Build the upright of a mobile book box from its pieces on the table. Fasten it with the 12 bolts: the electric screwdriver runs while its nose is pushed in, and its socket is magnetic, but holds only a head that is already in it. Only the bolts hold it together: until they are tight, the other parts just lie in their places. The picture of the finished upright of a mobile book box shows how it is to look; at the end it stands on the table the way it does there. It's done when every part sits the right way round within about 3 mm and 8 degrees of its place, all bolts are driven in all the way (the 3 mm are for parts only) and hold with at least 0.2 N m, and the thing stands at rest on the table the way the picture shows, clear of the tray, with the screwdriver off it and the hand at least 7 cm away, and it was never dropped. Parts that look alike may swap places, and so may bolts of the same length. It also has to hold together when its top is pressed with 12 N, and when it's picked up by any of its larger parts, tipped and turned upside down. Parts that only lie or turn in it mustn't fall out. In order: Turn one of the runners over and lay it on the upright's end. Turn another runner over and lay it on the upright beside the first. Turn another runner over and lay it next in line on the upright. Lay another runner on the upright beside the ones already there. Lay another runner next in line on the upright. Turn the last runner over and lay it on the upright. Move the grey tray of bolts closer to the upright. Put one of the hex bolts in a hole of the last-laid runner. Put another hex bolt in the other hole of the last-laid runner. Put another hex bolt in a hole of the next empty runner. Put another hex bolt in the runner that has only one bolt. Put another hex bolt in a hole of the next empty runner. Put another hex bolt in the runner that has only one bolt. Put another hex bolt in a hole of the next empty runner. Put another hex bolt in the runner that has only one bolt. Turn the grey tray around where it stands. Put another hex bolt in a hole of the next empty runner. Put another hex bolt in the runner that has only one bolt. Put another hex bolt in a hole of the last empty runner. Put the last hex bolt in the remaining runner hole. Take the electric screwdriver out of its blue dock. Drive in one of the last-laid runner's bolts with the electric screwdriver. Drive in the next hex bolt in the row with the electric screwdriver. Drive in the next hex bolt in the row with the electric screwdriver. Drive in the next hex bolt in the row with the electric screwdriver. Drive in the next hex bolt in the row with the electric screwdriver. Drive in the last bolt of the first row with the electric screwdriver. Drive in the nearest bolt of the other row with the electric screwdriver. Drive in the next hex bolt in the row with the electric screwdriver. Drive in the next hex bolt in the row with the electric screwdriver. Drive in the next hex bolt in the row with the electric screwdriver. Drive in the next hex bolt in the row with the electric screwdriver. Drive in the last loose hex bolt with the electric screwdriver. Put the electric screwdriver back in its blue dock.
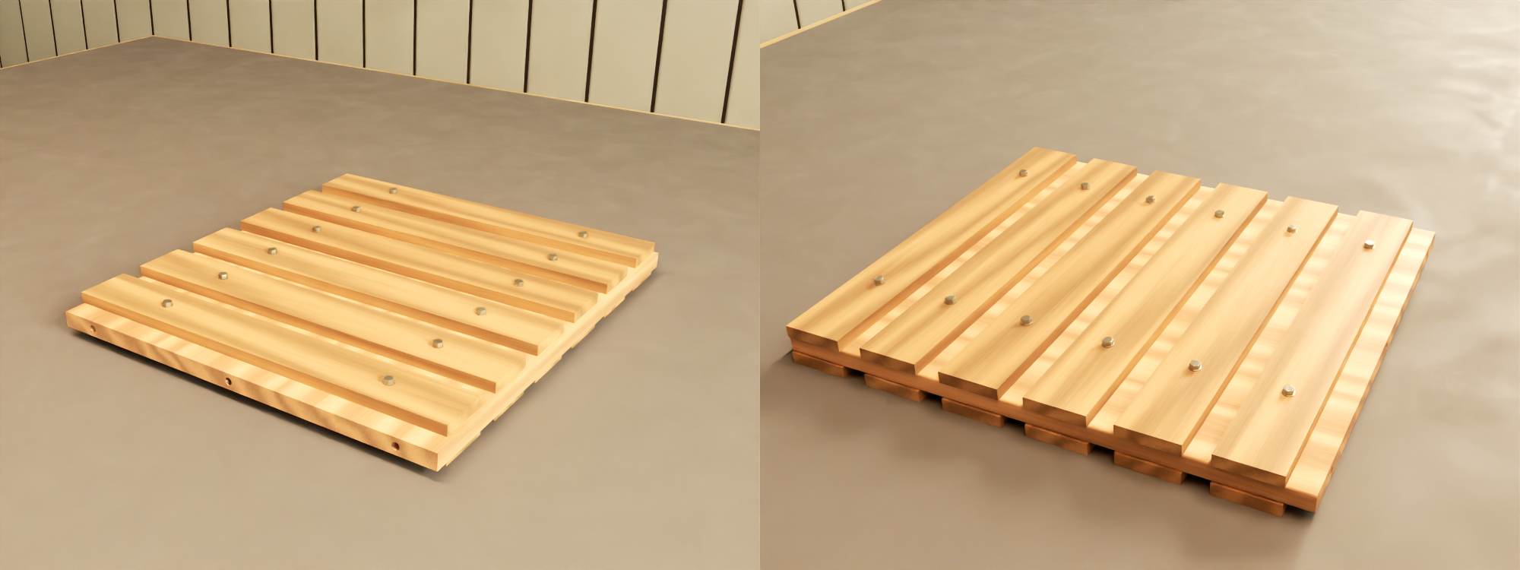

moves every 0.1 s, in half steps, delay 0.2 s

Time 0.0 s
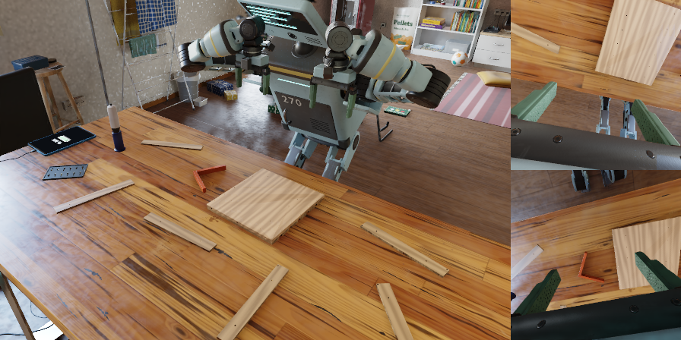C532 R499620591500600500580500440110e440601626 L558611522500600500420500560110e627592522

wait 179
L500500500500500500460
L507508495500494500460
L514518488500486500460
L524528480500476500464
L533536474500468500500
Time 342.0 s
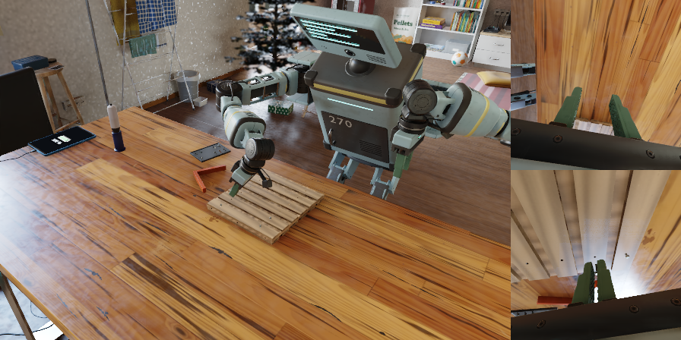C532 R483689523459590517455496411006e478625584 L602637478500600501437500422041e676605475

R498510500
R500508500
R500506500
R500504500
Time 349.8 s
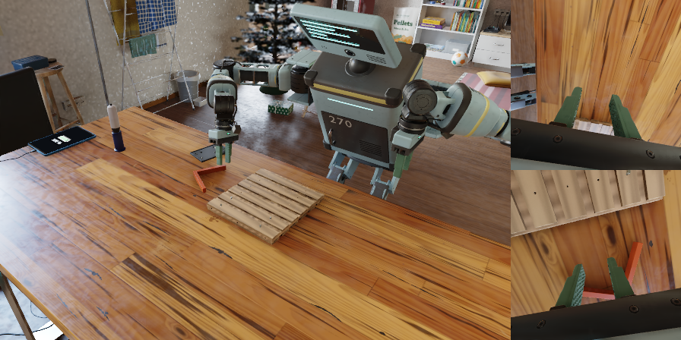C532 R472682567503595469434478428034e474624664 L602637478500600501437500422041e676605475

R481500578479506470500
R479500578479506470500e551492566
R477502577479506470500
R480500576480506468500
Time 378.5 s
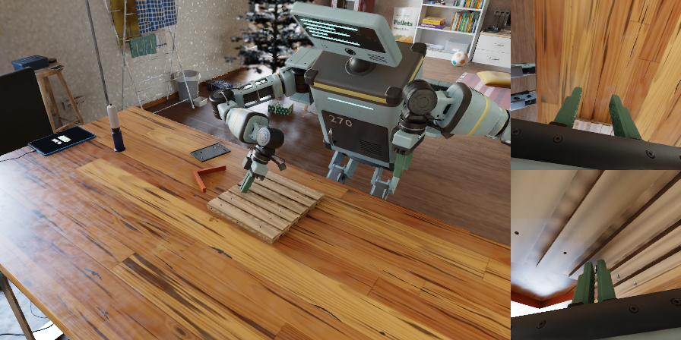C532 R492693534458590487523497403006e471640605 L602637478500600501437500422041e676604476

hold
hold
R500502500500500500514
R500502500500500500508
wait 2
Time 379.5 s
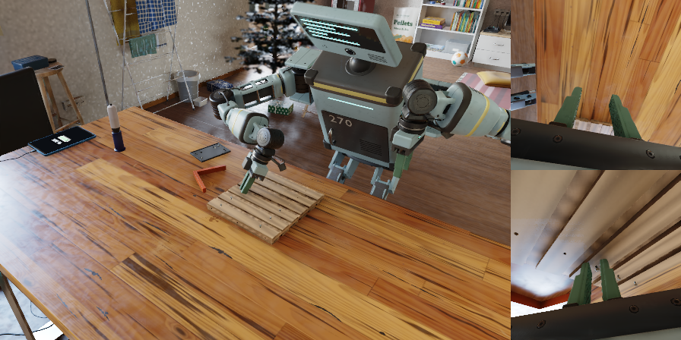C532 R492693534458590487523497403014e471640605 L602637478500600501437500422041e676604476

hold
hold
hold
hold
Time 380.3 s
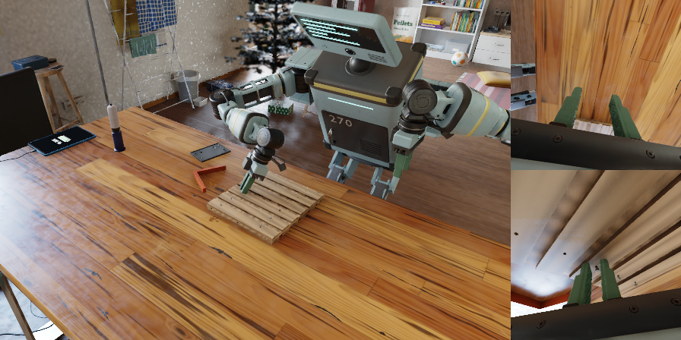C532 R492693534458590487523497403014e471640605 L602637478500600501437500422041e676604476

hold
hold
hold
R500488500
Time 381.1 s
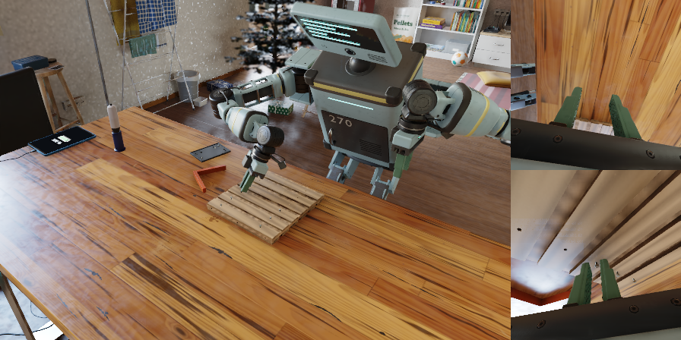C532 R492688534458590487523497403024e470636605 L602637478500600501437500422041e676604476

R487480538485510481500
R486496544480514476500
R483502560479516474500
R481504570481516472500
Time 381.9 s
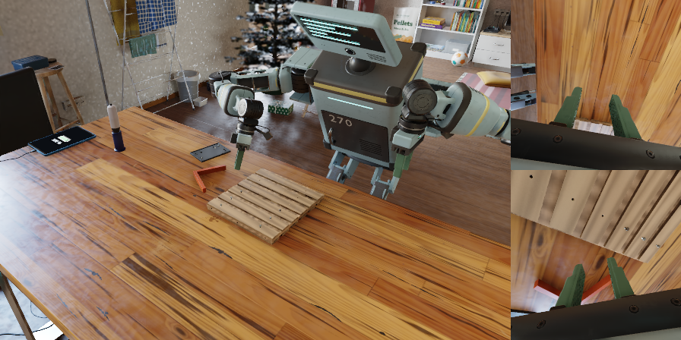C532 R485680557482594472501471404034e469630649 L602637478500600501437500422041e676604476

R479504569487516469500
R479502569487516469500
R479502569487514469500
R479502569490514468500
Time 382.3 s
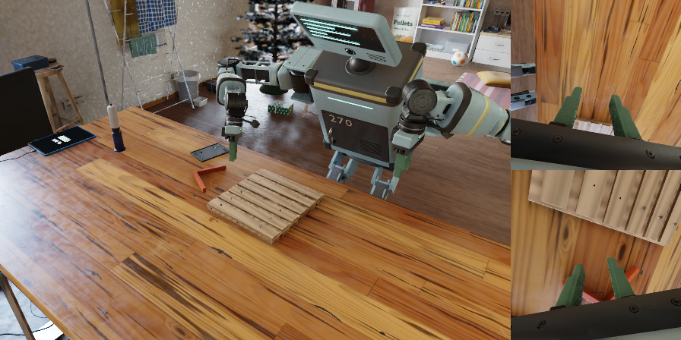C532 R480681572500593462482463409034e478622672 L602637478500600501437500422041e676604476

R481502570492514468500
R480502572492514466500e546478549
R478500571492514466500
R479498569494512466500
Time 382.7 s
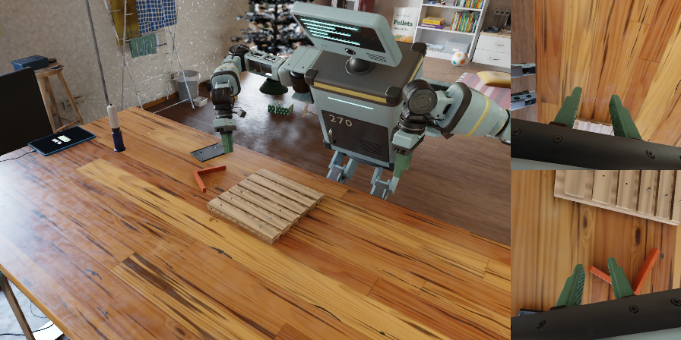C532 R475682588517587454463463415034e488614686 L602637478500600501437500422041e676605476

R481498570494512466500
R481500570496512465500
R479500569498510465500
R479500567498510465500
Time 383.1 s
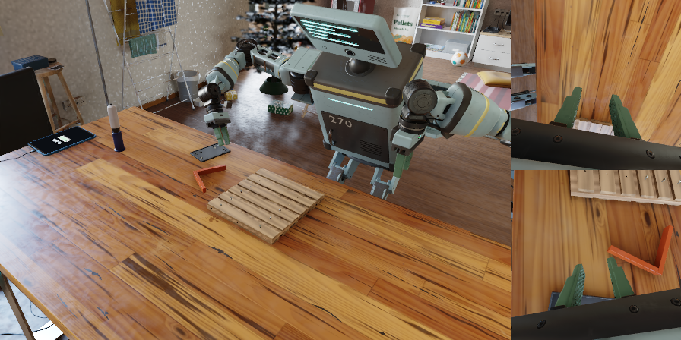C532 R471681603533579448446470421034e495612691 L602637478500600501437500422041e676605475

R482502562499510463500
R486502550501508464500
R489502537503506464500
R486510540501506472500
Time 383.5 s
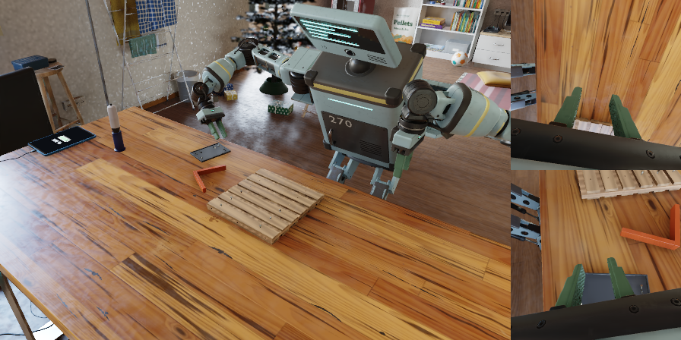C532 R466681617549567444434486426034e494613691 L602637478500600501437500422041e676605475

R484526554501504482500
R484538550
R491544527
R496534509
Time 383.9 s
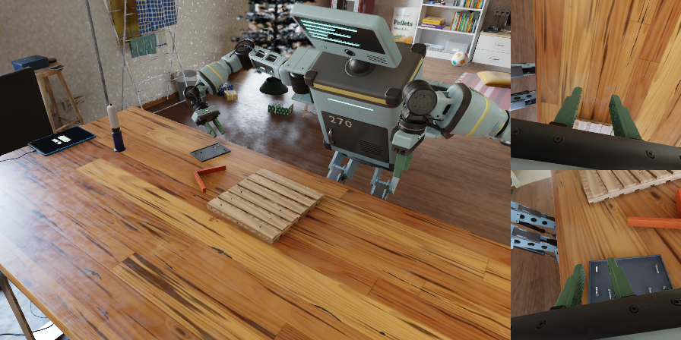C532 R463685627558558442430499429034e491615688 L602637478500600501437500422041e676605475

R500516502
hold
hold
hold
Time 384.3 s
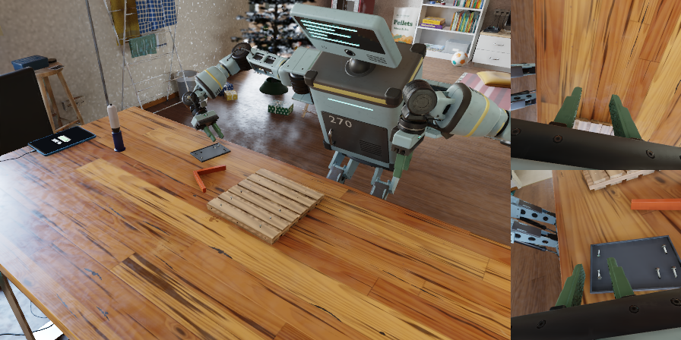C532 R462691629558558442430499428034e489616687 L602637478500600501437500422041e676605475

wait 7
R500502500500500498479
R500514498500504498500
R501524496500508498500
R500526498
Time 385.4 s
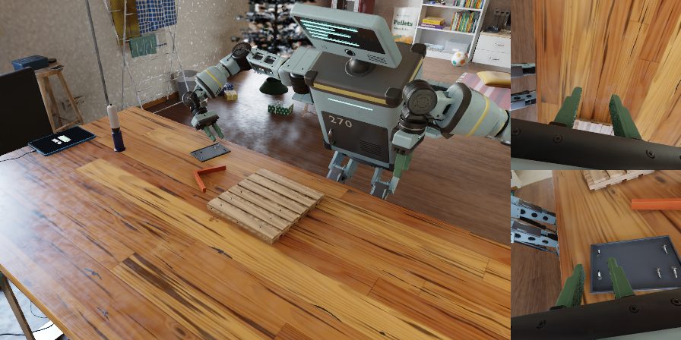C532 R462691629558557442430499429023e489616687 L602637478500600501437500422041e676605475

R500520500
R500514500
hold
R498502498
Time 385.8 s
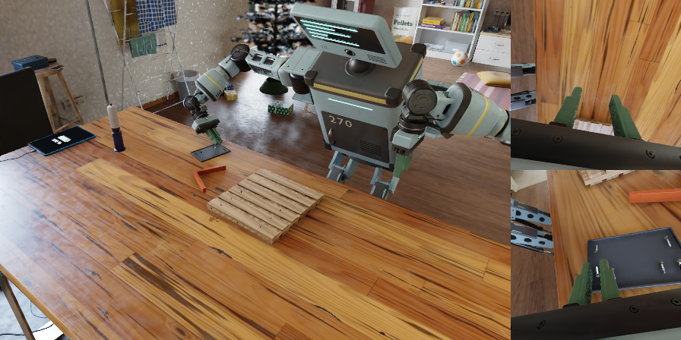C532 R463696629557557441428500431013e488618685 L602637478500600501437500422041e676605475

R496502497
R497502495
R495500495500502500500
R495500495
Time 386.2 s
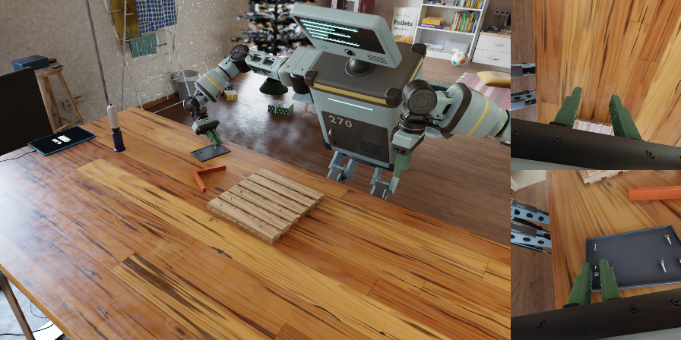C532 R462697629557557441428500431013e487618685 L602637478500600501437500422041e676605475

R495500495
R496494497
R500486500500500500521
R504474503
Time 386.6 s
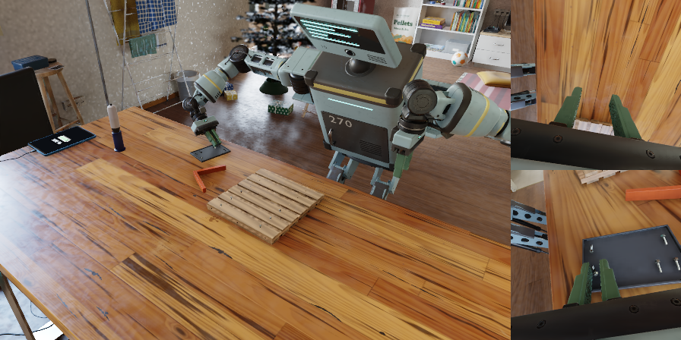C532 R461696627556557440427500432013e487618684 L602637478500600501437500422041e676605475

R504468503e517494517
R502478502
hold
hold
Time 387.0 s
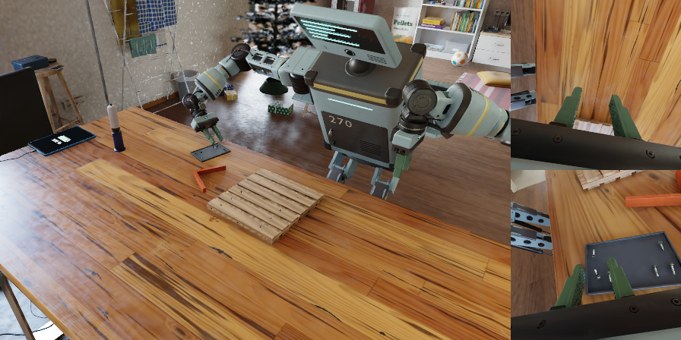C532 R461691628556557440427500432034e490617687 L602637478500600501437500422041e676605475

R500500500
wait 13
R500500500500498500476
R500504500500494500500
R500508500500488500500
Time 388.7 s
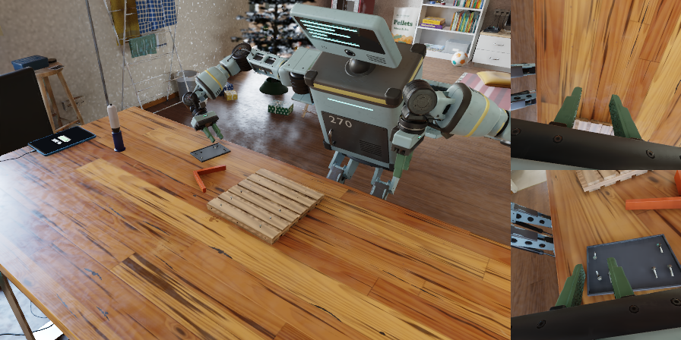C532 R462691628556557440427500431025e489617687 L602637478500600501437500422041e676605475

R502512500500482500500
R502514500502476500500
R502514502502476500500
R502512500500480500500
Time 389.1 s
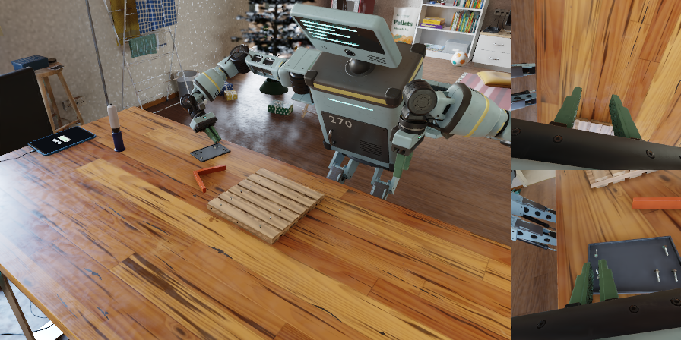C532 R462693628563558448437500423010e486619683 L602637478500600501437500422041e676605475

R502510500498486500500
R502508500500492500500
R502510500
R500510500
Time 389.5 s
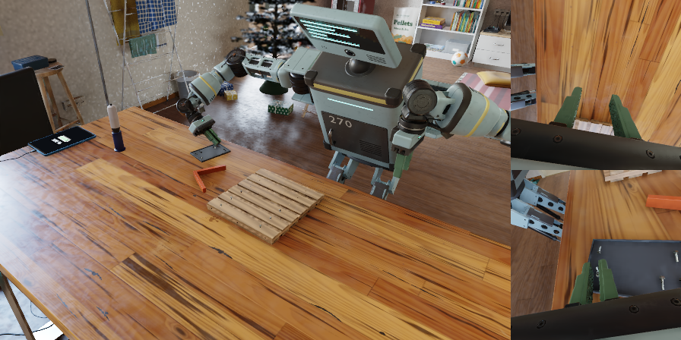C532 R462696628569557456446500416010e483622680 L602637478500600501437500422041e676605475

R500510500
R500510498
hold
R500502500
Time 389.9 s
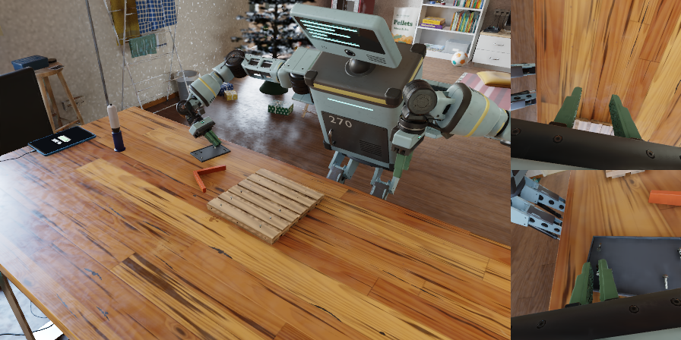C532 R462698628569557456446500416010e482622679 L602637478500600501437500422041e676605475

hold
hold
hold
R500502502500500500490
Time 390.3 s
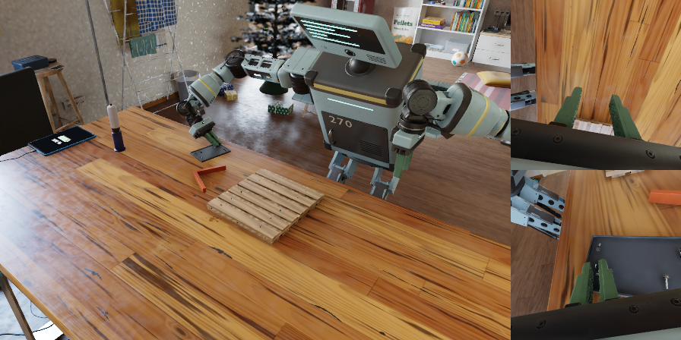C532 R462698628569557456446500416010e482623679 L602637478500600501437500422041e676605475

hold
hold
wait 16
R500482500
R500458498
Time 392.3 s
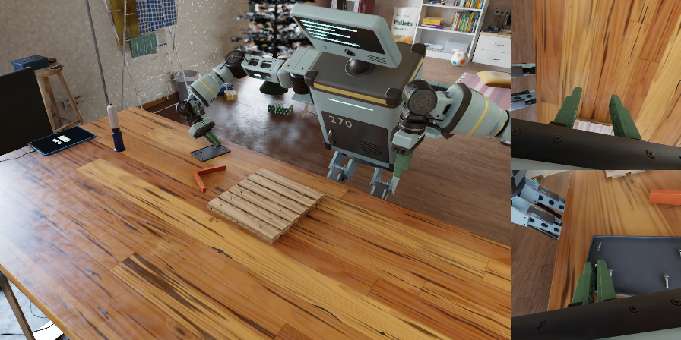C532 R462698628569557456446500416006e482623679 L602637478500600501437500422041e676605475

R509440483502500500500
R521436465504500499500
R527454456514504499500
R527480454526508501500
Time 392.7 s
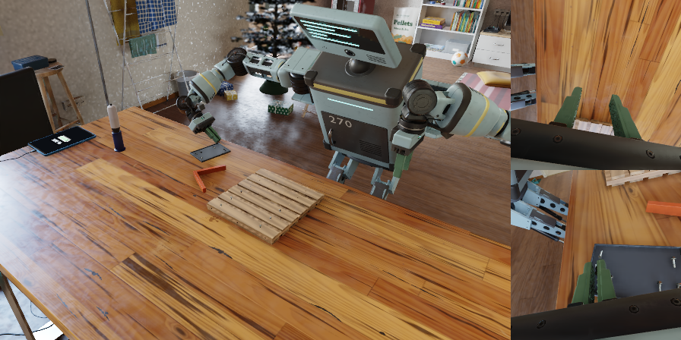C532 R464688626569558456446501416006e486619683 L602637478500600501437500422041e676605475

R535496445535510500500
R543500433536512501500
R547500423536512503500
R547498423534512504500
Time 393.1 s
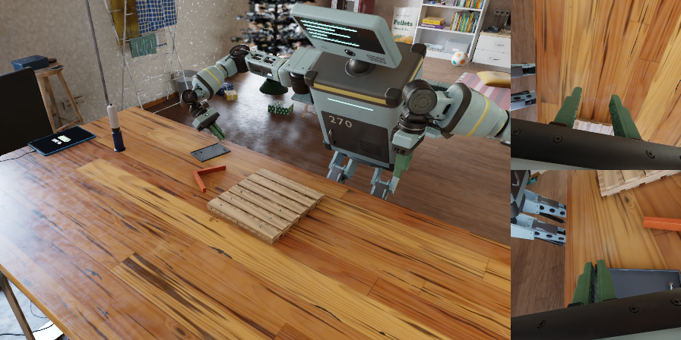C532 R471684615567566466441518421006e485618682 L602637478500600501437500422041e676605475

R547498423533514506500
R547500423533516506500
R547500423533516506500e464522444
R547498423533516506500
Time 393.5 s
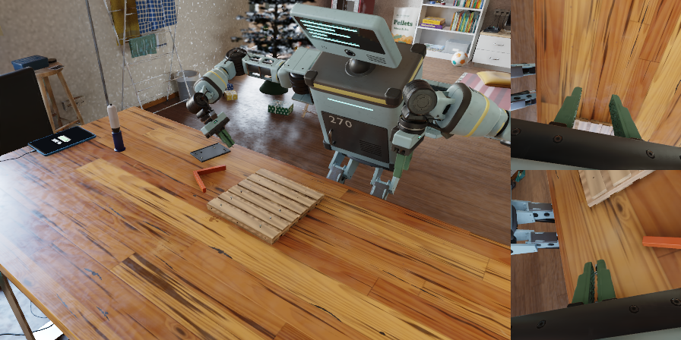C532 R481684598561576478433535434006e480622675 L602637478500600501437500422041e676605475

R547498421533516508500e461522424
R549500424533516510500
R547496423530516512500
R545498425530518512500e471516397
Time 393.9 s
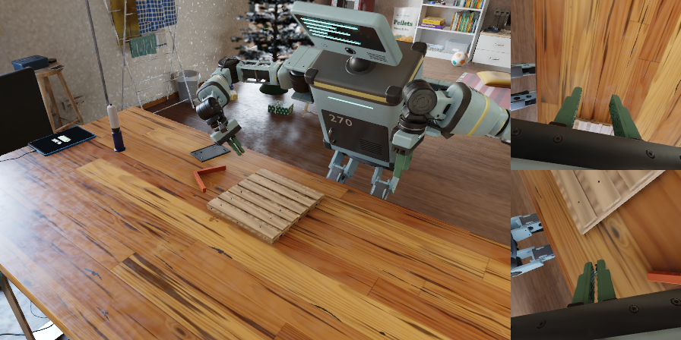C532 R492684581554584492424545452006e471627658 L602637478500600501437500422041e676604476

R545498421530520514500
R545498421530520514500
R545498423530518516500
R545498423527518517500
